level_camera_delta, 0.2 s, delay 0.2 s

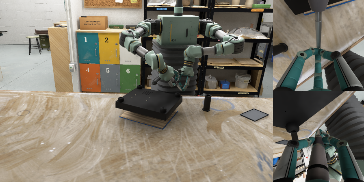R 230 463 1301, 50 66 55, -6 -61 79, 24, tips 0 -20 146, 17 10 146, -17 10 146. L 313 543 1388, -17 97 -19, -96 -13 25, 0, tips 0 3 145, 4 -2 145, -5 -5 147. Base. Camera 641, 0 38 93, 100 -1 0

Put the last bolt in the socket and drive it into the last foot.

R488485487500500500497t500531480i465477468m536480471 L500500500500500500550t500471477i465520463m539524459 B500500500
